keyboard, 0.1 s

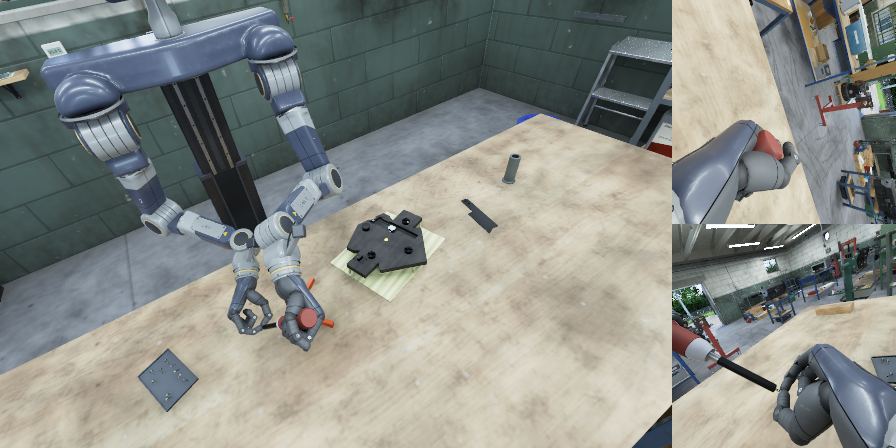R -252 674 377, 62 51 -60, -62 -15 -77, 0, tips 18 39 106, 19 52 108, 6 45 62, -10 43 56, -22 42 51. L -145 522 249, -30 8 -95, -78 -60 19, 0, tips 37 -65 103, 20 -34 73, 6 -33 72, -9 -29 68, -20 -28 66. Base. Camera 829, -8 68 73, 99 12 0

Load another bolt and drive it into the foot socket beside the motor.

R> thumb 0 -2 1 index 0 1 1
